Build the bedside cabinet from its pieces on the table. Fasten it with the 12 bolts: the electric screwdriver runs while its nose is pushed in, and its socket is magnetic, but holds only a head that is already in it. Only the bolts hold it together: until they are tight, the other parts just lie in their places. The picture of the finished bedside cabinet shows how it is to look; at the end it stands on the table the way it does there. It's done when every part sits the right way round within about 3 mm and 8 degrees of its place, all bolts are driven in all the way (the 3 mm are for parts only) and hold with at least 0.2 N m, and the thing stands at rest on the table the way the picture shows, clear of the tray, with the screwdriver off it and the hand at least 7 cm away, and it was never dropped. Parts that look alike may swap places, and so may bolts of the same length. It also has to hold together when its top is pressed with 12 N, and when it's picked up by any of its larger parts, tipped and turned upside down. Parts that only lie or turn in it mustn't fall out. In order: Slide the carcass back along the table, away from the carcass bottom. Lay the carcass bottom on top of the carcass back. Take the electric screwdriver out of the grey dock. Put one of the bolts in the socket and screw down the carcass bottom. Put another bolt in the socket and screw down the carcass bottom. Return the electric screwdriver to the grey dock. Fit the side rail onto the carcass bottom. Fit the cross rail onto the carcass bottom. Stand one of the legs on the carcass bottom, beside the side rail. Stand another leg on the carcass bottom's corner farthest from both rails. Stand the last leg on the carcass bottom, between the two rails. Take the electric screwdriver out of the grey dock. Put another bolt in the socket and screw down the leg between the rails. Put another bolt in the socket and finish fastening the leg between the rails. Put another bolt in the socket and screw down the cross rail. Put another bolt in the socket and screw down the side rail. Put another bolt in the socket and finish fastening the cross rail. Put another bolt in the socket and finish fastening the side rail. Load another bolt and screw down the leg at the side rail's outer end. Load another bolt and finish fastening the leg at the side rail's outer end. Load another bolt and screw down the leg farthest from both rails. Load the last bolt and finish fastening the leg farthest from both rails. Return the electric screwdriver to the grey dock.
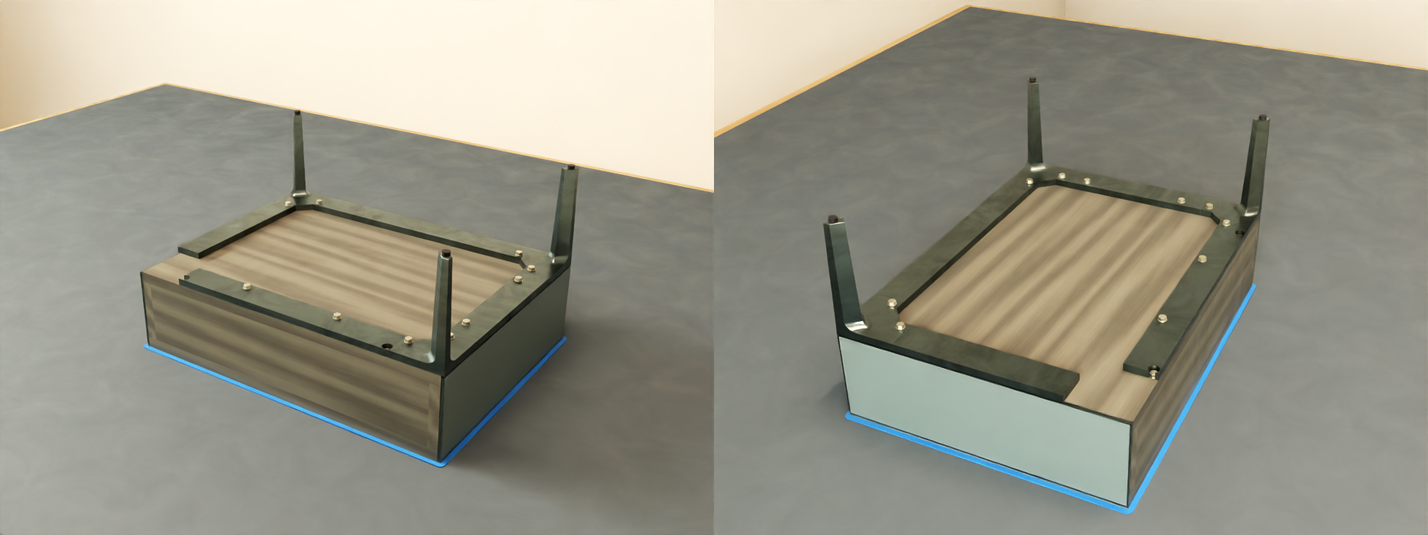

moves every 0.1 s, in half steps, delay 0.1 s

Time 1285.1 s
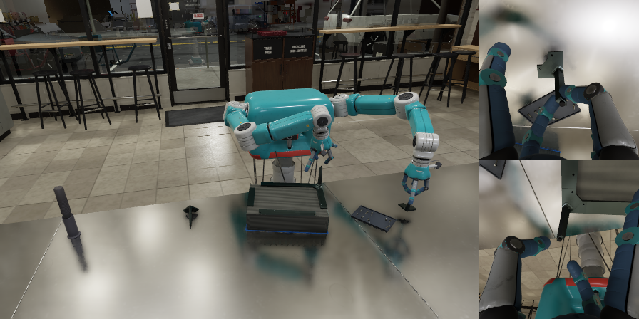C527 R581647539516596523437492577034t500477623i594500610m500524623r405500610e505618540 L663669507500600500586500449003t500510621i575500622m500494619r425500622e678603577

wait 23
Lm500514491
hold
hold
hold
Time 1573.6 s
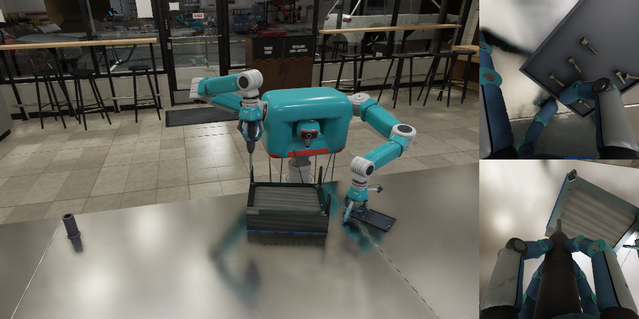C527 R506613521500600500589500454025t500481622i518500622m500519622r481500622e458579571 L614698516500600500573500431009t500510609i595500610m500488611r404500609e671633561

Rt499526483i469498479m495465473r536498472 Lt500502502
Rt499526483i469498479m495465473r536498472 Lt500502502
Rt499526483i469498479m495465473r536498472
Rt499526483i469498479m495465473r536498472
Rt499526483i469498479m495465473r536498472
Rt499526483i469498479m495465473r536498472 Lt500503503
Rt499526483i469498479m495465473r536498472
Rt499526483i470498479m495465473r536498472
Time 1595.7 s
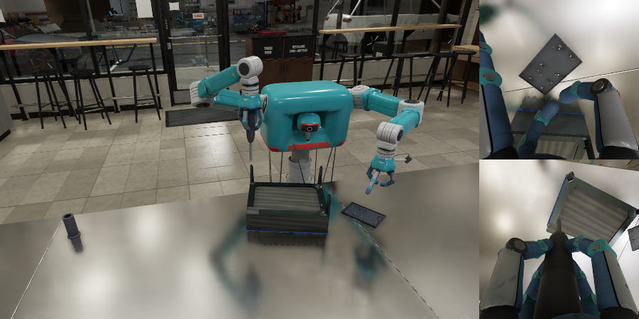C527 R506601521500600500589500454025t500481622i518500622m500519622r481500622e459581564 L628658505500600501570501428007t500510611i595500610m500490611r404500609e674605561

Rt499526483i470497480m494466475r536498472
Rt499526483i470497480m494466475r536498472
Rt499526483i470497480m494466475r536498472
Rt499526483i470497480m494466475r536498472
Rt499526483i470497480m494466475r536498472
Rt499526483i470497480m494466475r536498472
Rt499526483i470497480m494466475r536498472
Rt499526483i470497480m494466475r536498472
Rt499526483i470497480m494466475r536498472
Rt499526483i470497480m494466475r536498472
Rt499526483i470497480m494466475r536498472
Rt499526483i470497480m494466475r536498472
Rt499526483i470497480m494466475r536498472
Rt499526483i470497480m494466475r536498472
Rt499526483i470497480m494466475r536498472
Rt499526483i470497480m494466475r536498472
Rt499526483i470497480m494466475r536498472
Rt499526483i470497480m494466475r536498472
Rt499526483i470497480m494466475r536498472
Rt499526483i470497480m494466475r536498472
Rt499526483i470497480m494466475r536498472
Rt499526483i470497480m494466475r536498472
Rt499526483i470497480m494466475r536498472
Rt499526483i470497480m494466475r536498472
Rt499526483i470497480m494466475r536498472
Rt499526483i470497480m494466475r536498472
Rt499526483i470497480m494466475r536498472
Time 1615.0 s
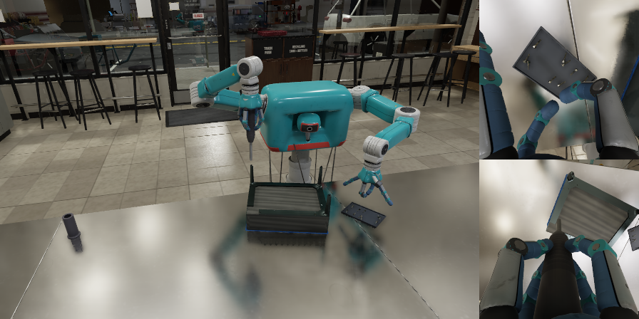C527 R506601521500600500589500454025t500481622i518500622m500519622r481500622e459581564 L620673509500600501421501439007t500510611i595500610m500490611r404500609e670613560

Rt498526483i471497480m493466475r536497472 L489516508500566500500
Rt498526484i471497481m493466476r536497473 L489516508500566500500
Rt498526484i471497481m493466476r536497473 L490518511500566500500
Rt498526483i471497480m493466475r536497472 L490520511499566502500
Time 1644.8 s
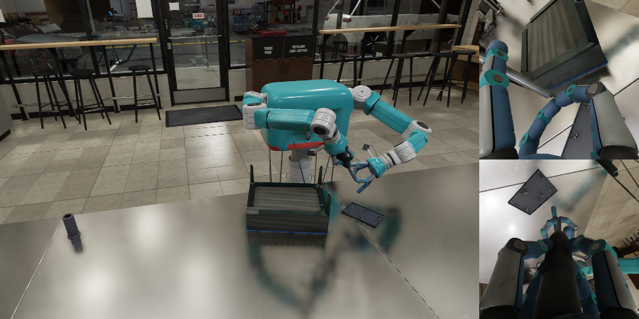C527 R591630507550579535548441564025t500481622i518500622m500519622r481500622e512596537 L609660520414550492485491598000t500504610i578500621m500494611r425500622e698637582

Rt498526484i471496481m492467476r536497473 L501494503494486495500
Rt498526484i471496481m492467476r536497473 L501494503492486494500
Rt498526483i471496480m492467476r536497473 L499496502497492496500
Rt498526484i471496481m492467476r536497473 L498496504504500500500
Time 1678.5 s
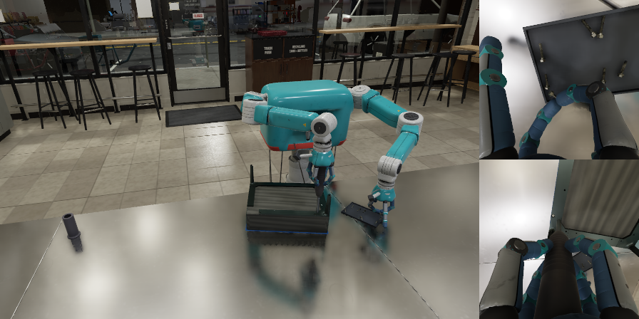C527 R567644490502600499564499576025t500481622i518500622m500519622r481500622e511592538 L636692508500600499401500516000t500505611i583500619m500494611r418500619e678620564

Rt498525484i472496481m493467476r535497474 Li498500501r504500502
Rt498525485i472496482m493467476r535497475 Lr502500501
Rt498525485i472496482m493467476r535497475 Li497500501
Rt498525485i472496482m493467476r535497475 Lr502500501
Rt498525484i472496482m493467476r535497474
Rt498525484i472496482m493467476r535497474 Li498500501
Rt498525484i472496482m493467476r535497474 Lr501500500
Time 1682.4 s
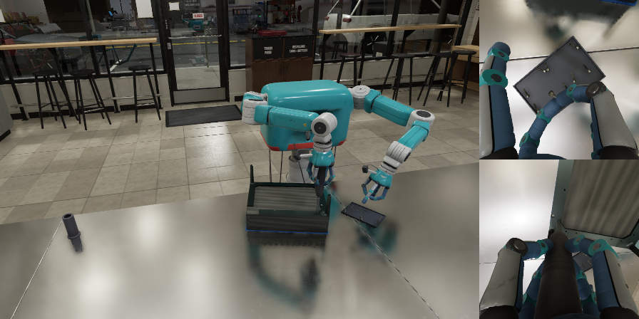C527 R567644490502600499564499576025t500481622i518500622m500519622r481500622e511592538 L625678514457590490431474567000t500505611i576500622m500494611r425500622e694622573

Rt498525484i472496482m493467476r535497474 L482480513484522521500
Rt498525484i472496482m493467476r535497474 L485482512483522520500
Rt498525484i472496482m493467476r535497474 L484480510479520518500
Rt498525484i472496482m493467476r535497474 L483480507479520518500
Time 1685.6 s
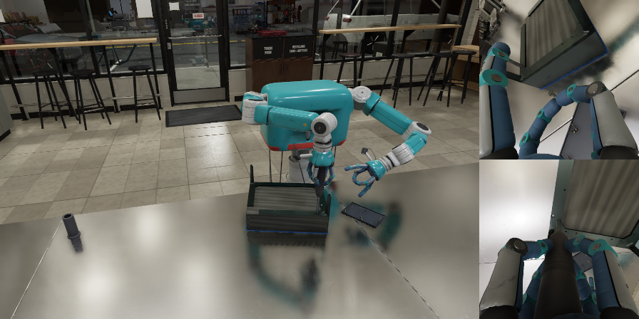C527 R567644490502600499564500576025t500481622i519500622m500519622r481500622e511592538 L611665521414550487485500599000t500505611i576500622m500494611r425500622e700640586

R499512502t498525484i472496482m493467476r535497474
R499500502t498525484i472496482m493467476r535497474
R499480502t498525484i472496482m493467476r535497474
R499448502t498525484i472496482m493467476r535497475
R501416503t498526483i472496482m493466476r535497474
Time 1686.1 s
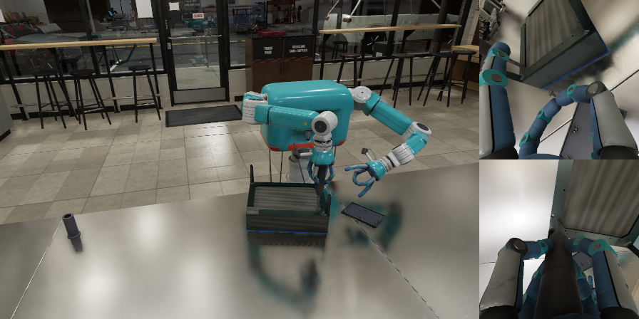C527 R567641490501600500564499576025t500481622i519500622m500519622r481500622e511592538 L611665521414550487485500599000t500505611i576500622m500494611r425500622e700640586

R502394505t498526483i472496482m493466476r536497473e518448514
R502396505501500498500t498526484i472496482m493466476r536497473
R507412508505500494500t498526484i472496482m493466476r536497473
R516438513508500489500t498526484i472496482m493466476r536497474
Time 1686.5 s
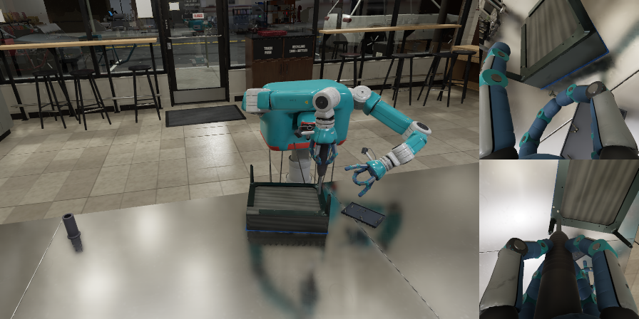C527 R567620490503600501565497576025t500481622i519500622m500520622r481500622e515582540 L611664521414550487485500599000t500505611i576500622m500494611r425500622e700640586

R528468519513500480500t498526484i472496482m493466476r536497474
R534496526518500473500t498526484i472496482m493466476r536497474
R534516529522500471500t498526483i472496482m493466476r536497473
R533524531520500470500t498526483i472496482m493466476r536497473
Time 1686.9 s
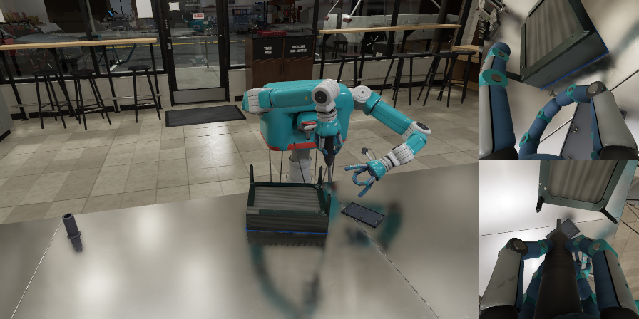C527 R574616495519597513562478575025t500481622i519500622m500520622r481500622e517582541 L611665521414550487485500599000t500505611i576500622m500494611r425500622e700640586

R534526534520500470500t498526483i472496482m493466476r536497473e469536491
R533524535520500470500t498526484i471496482m493466476r535497474
R533522533519500472500t498526484i471496482m493466476r535497474
R529520526517500475500t498526484i471496482m493466476r536497473
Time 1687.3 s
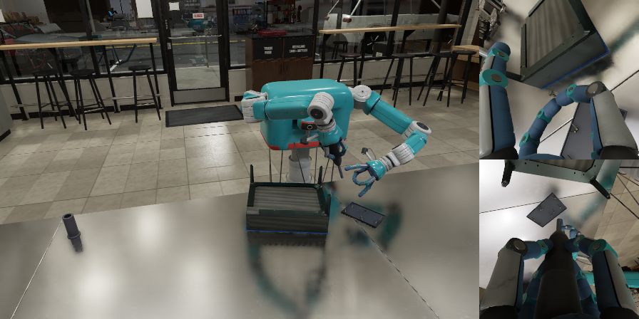C527 R583623503542586529554451569025t500481622i519500622m500519622r481500622e510593538 L611664521414550487485500599000t500505611i576500622m500494611r425500622e700640586

R523510516514500482500t498526484i471496482m493466476r536497473
R512504511508498489500t498526484i471496482m493466476r536497473
R504500505t499526484i471496482m493466476r536497473
R501498503501500498500t499526484i471496482m493466476r536497473
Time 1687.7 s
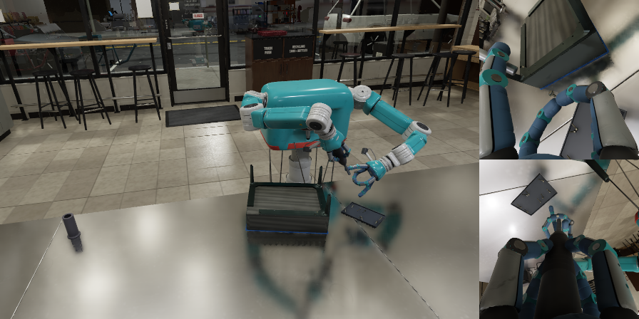C527 R587626506549579535548441565025t500481622i519500622m500519622r481500622e510597537 L611665521414550487485500599000t500505611i576500622m500494611r425500622e700640586

Rt499526484i471496482m493466476r536497473
Rt499526484i471496482m493466476r536497473
Rt499526484i471496482m493466476r536497473
Rt499526484i471496482m493466476r536497473
Rt499526483i471496481m493466476r536497473
Rt499526483i471496481m493466476r536497473
Rt499526483i471496481m493466475r536497473
Rt499526484i471496481m493466476r536497473
Rt499526484i471496481m493466476r536497473
Rt499526484i471496481m493466476r536497473
Rt499526483i471496481m493466475r536497473 Lm500507495
Rt499526483i471496481m493466475r536497473
Rt499526484i471496481m493466476r536497473
Rt499526484i471496481m493466476r536497473 Lt500496496
Rt499526484i471496481m493466476r536497473
Rt499526484i471496481m493466476r536497473
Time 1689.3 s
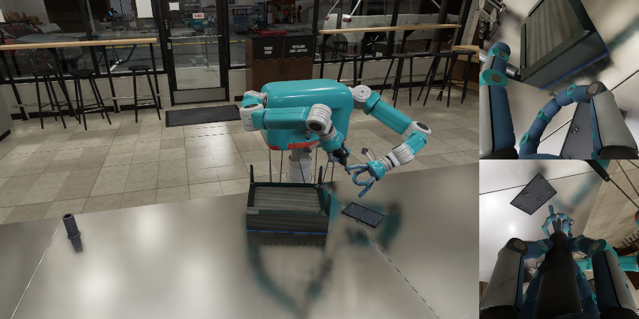C527 R587626506550579535548441565025t500481622i519500622m500519622r481500622e510597537 L611665521414550487485500599000t500505611i576500622m500494611r425500622e700640586

Rt499526484i471496481m493466476r536497473
Rt499526484i471496481m493466476r536497473
Rt499526484i471496481m493466476r536497473
Rt499526484i471496481m493466476r536497473
Rt499526484i471496481m493466476r536497473
Rt499526484i471496481m493466476r536497473
Rt499526484i471496481m493466476r536497473
Rt499526484i471496481m493466476r536497473
Rt499526484i471496481m493466476r536497473
Rt499526484i471496481m493466476r536497473
Rt499526483i471496481m493466476r536497473
Rt499526483i471496481m493466476r536497473
Rt499526484i471496481m493466476r536497473
Rt499526484i471496481m493466476r536497473
Rt499526484i471496481m493466476r536497473
Rt499526484i471496481m493466476r536497473
Rt499526483i471496481m493466476r536497473
Rt499526483i471496481m493466476r536497473
Rt499526484i471496481m493466476r536497473
Rt499526484i471496481m493466476r536497473
Rt499526484i471496481m493466476r536497473
Rt499526484i471496481m493466476r536497473
Rt499526484i471496481m493466476r536497473
Rt499526484i471496481m493466476r536497473
Rt499526484i471496481m493466476r536497473
Rt499526484i471496481m493466476r536497473
Rt499526484i471496481m493466476r536497473
Rt499526484i471496481m493466476r536497473
Rt499526484i471496481m493466476r536497473
Rt499526484i471496481m493466476r536497473
Rt499526484i471496481m493466476r536497473
Rt499526484i470496481m493466476r536497473
Rt499526484i470496481m494466476r536497473
Rt499526483i470496480m494466476r536497473
Rt499526483i470496480m494466476r536497473
Rt499526484i470496481m494466476r536497474
Rt499526484i470496481m494466476r536497474
Rt499526483i470496480m494466476r536497473
Rt499526483i470496480m494466476r536497473
Rt499526484i470496481m494466476r535497474
Rt499526484i470496481m494466476r535497474
Rt499526483i470496480m494466476r536497473
Rt499526483i470496480m494466476r536497473
Rt499526483i470496480m494466476r536497473
Rt499526484i470496481m494466476r535497474
Rt499526484i470496481m494466476r535497474
Rt499526483i470496480m494466476r536497473
Rt499526483i470496480m494466476r536497473
Rt499526483i470496480m494466476r536497473
R501496503498498499500t499526484i470496481m494466476r535497474
R504500505496494498500t499526484i470496481m494466476r535497474
R509506505494490495500t499526483i470496480m494466476r536497473
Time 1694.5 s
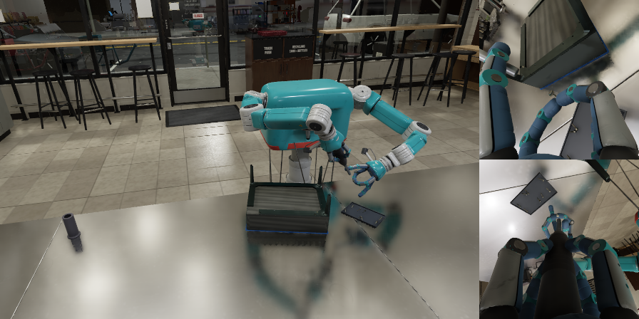C527 R587626506549579535546442567025t500481622i519500622m500519622r481500622e510598537 L611665521414550487485500599000t500505611i576500622m500494611r425500622e700640586

R511512506489484492500t499526483i470496480m494466476r536497473
R511512506489482492500t499526483i470496480m494466476r536497473
R509508505492486494500t499526483i470496480m494466476r535497473
R505504503495492497500t499526483i470497480m494466476r535497473
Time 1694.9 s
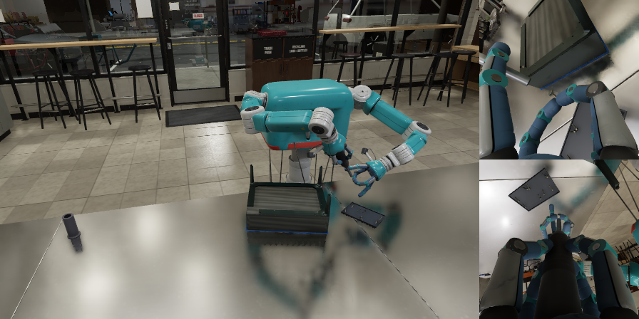C527 R590629506550579535535444575025t500481622i519500622m500519622r481500622e511600537 L611665521414550487485500599000t500505611i576500622m500494611r425500622e700640586

Rt499526484i470497480m494466476r536497473
R501496503t499526484i470497480m494466476r536497473
Rt499526483i470497480m494466476r536497473
Rt499526483i470497480m494466476r535497473
Rt499526483i470497480m494466476r535497473
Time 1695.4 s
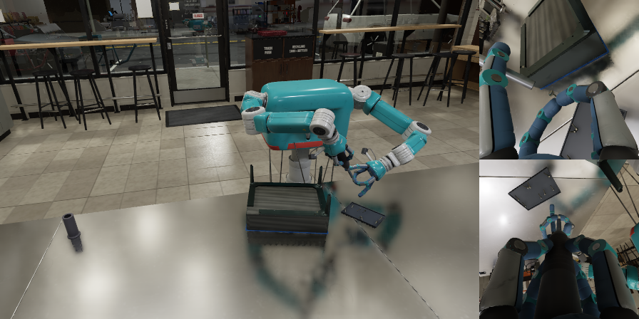C527 R590630506549579535534445576025t500481622i519500622m500519622r481500622e512601537 L611665521414550487485500599000t500505611i576500622m500494611r425500622e700640586

Rt499526484i470497480m494466476r536497473 Lt500495496
Rt499526484i470497480m494466476r536497473
Rt499526483i470497480m494466476r536497473
Rt499526483i470497480m494466476r535497473
Rt499526483i470497480m494466476r535497473
Rt499526483i470497480m494466476r536497473
Rt499526484i470497480m494466476r536497473
Rt499526484i470497480m494466476r536497473
Rt499526483i470497480m494466476r535497473
Rt499526483i470497480m494466476r535497473
Rt499526483i470497480m494466476r536497473
Rt499526484i470497480m494466476r536497473
Rt499526484i470497480m494466476r536497473
Rt499526484i470497480m494466476r535497474
Rt499526483i470497480m494466476r535497473
Rt499526483i470497480m494466476r536497473
Rt499526484i470497480m494466476r536497473
Rt499526484i470497480m494466476r536497473
Rt499526484i470497480m494466476r535497474
Rt499526483i470497480m494466476r535497473
Rt499526483i470497480m494466476r536497473
Rt499526484i470497480m494466476r536497473
Rt499526484i470497480m494466476r536497473
Rt499526484i470497480m494466476r535497474
Rt499526484i470497480m494466476r535497474
Rt499526484i470497480m494466476r536497473
Rt499526484i470497480m494466476r536497473
Rt499526483i470497479m494466476r536497473
Rt499526483i470497479m494466476r535497473
Rt499526483i470497479m494466476r535497473
Rt499526484i470497480m494466476r535497474
Rt499526484i470497480m494466476r536497473
Rt499526484i470497480m494466476r536497473
Rt499526483i470497479m494466476r536497473
Rt499526484i470497480m494466476r535497474
Rt499526484i470497480m494466476r535497474
Rt499526483i470497479m494466476r536497473
Rt499526484i470497480m494466476r536497473
Rt499526483i470497479m494466476r536497473
Rt499526484i470497480m494466476r535497474
Rt499526484i470497480m494466476r535497474
Rt499526483i470497479m494466476r536497473
Rt499526484i470497480m494466476r536497473
Rt499526483i470497479m494466476r536497473
Rt499526483i470497479m494466476r535497473 L499496502
Rt499526483i470497479m494466476r535497473 L498492499503500499500
Rt499526483i470497479m494466476r535497473 L496488498506500501500
Rt499526483i470497479m494466476r536497473 L495486497508502502500
Rt499526483i470497479m494466476r536497473 L493486496508502502500
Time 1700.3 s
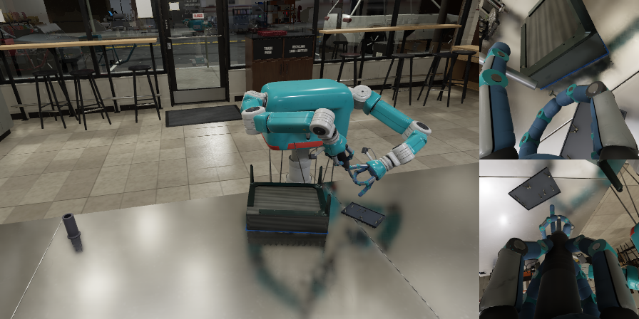C527 R590630506549579535534445576025t500481622i519500622m500519622r481500622e512601537 L611663520414550489485497599000t500505611i576500622m500494611r425500622e699639584

Rt499526483i470497479m494466476r535497473 L492486498508502502500
Rt499526484i470497480m494466476r535497474 L494488499506502501500
Rt499526483i470497479m494466476r535497473 L498490499504502500500
Rt499526483i470497479m494466476r536497473 L497492501
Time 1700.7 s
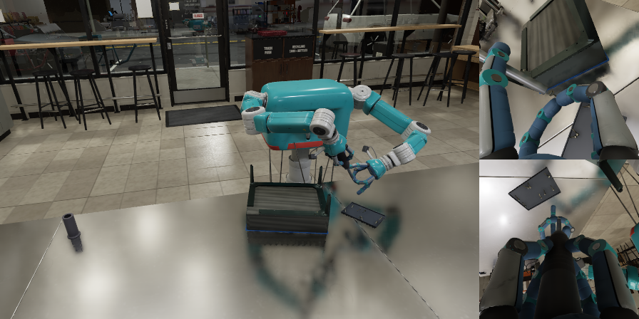C527 R590630506549579535534445576025t500481622i519500622m500519622r481500622e512601537 L609661520413550492487492599000t500505611i576500622m500494611r425500622e697638583

Rt499526483i470497479m494466476r536497473 L497492501
Rt499526483i470497479m494466476r535497473
Rt499526484i469497480m494466476r535497474 L500494500
Rt499526484i470497480m494466476r535497474 L498494499
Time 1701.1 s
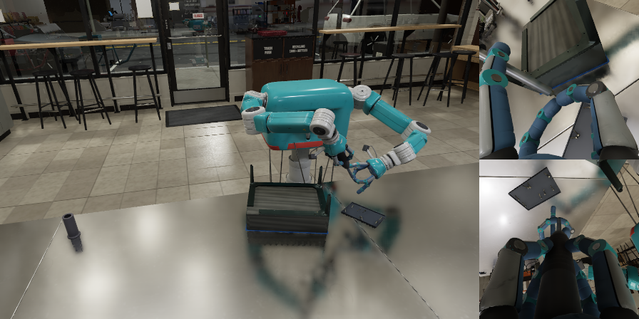C527 R590630506550579535534445576025t500481622i519500622m500519622r481500622e512601537 L609660519413550493487491599000t500505611i576500622m500494611r425500622e697638582

Rt499526484i470497480m494466476r535497474 L497494501499494497500
Rt499526483i470497479m494466476r535497473 L498494504496488495500
Rt499526483i469497479m494466476r536497473 L500494504492484494500
Rt499526483i469497479m494466476r536497473 L500496504492484494500
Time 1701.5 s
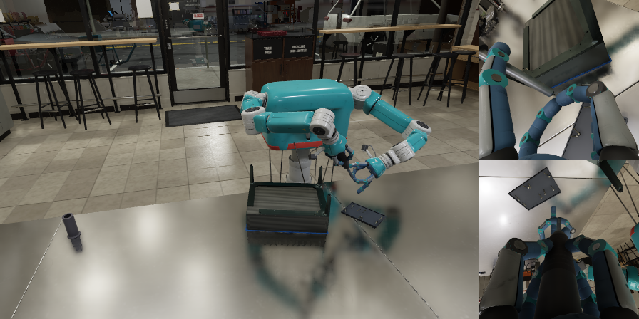C527 R590630506550579535534445576025t500481622i519500622m500519622r481500622e512601537 L609660519415552487481493598000t500505611i576500622m500494611r425500622e699636583

Rt499526484i469497480m494466476r535497474 L499496502499492497500
Rt499526484i469497480m494466476r535497474 L499498502506502501500
Rt499526484i469497479m494466476r535497474 L499498502507506504500
Rt499526483i469497479m494466476r536497473 L499498502505504503500
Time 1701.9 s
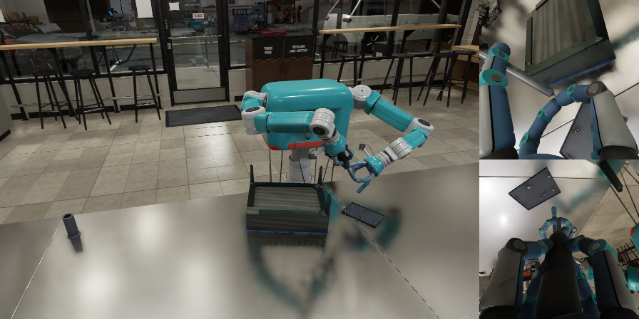C527 R590630506550579535534445576025t500481622i519500622m500519622r481500622e512601537 L609660519416553485477493597000t500505611i576500622m500494611r425500622e699635583

Rt499526483i469497479m494466476r536497473 L499496502504502502500
Rt499526484i469497479m494466476r536497473
Rt499526484i469497479m494466476r535497474
Rt499526484i469497479m494466476r535497474
